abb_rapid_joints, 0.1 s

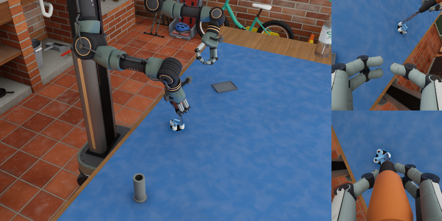R joints 7 24 83 46 -91 28, 461 -305 153, 3 39 -92, 87 -47 -17, 21, tips 0 -19 145, 12 20 146, -12 18 146. L joints 12 -5 78 37 -92 49, 474 40 172, -5 -68 -74, -66 -53 53, 11, tips 0 15 129, 12 -14 131, -12 -13 131. Torso joints 888. Base. Camera 752 -1278 924, -26 75 -61, 94 34 1
T_ROB_R: MoveAbsJ [7.5,23.8,83.0,46.4,-90.6,27.5], vmax, fine, tool0;
T_ROB_R: g_MoveTo 21.3;
T_ROB_R: Set_thumb [0.0,-19.4,144.6];
T_ROB_R: Set_index [11.5,20.3,145.9];
T_ROB_R: Set_middle [-11.5,17.6,146.3];
T_ROB_L: MoveAbsJ [12.5,-5.3,77.9,37.4,-92.3,49.4], vmax, fine, tool0;
T_ROB_L: g_MoveTo 10.9;
T_ROB_L: Set_thumb [0.0,14.6,129.4];
T_ROB_L: Set_index [11.5,-13.8,130.7];
T_ROB_L: Set_middle [-11.5,-13.0,130.8];
Set_torso [888.5];
Set_base [0.0,0.0,0.0];

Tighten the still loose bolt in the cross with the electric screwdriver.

T_ROB_R: MoveAbsJ [7.4,25.0,82.9,48.9,-90.6,27.3], vmax, fine, tool0;
T_ROB_R: g_MoveTo 6.4;
T_ROB_R: Set_thumb [0.0,4.3,133.7];
T_ROB_R: Set_index [11.5,-0.8,136.9];
T_ROB_R: Set_middle [-11.5,2.5,141.0];
T_ROB_L: MoveAbsJ [12.4,-5.2,78.1,37.5,-92.4,49.4], vmax, fine, tool0;
T_ROB_L: g_MoveTo 11.2;
T_ROB_L: Set_thumb [0.0,14.9,129.5];
T_ROB_L: Set_index [11.5,-13.6,130.7];
T_ROB_L: Set_middle [-11.5,-13.2,131.0];
Set_base [0.2,-0.2,0.0];
